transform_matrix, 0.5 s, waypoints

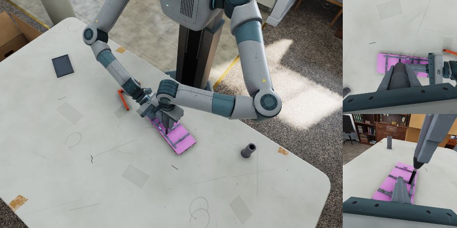R 492 224 32, 0 88 -48, 100 0 1, 0. L 531 241 137, -1 0 -100, 0 -100 0, 37. Base. Camera 890 502 1056, -39 -26 -88, -60 80 3
right matrix: -0.012 1.000 0.004 0.492 0.480 0.002 0.877 0.224 0.877 0.012 -0.480 0.032; gripper: 0.000
left matrix: 1.000 -0.002 -0.010 0.531 -0.002 -1.000 -0.005 0.241 -0.010 0.005 -1.000 0.137; gripper: 0.037
base: 0.000 0.000 0.000

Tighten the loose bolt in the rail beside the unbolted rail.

right matrix: -0.009 1.000 0.001 0.492 0.498 0.003 0.867 0.222 0.867 0.008 -0.498 0.024
left matrix: 1.000 -0.003 -0.006 0.531 -0.003 -1.000 -0.003 0.241 -0.006 0.003 -1.000 0.143; gripper: 0.000
